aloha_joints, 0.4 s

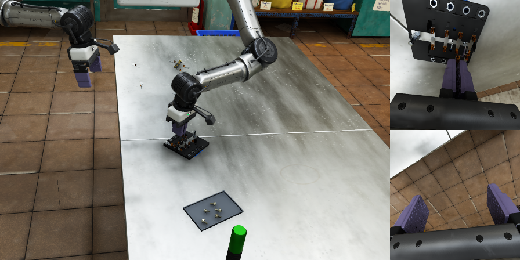R joints 51 62 -63 130 73 -86 -9, 385 -249 241, 5 15 -99, 95 -31 0, 94. L joints 47 18 -74 89 56 -88 -73, 460 30 71, -8 -6 -99, 67 -74 -1, 4. Torso joints 413. Base. Camera 1542 -202 867, -79 21 -58, 19 98 9
[0.827, 0.321, -1.296, 1.545, 0.975, -1.529, -1.282, 0.04, 0.894, 1.082, -1.108, 2.277, 1.267, -1.494, -0.149, 1.00, 0.413, 0.000, 0.000, 0.000]

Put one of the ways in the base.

[0.799, 0.305, -1.307, 1.546, 0.945, -1.508, -1.245, 0.00, 0.893, 1.085, -1.108, 2.279, 1.267, -1.493, -0.149, 1.00, 0.413, 0.000, 0.000, 0.000]
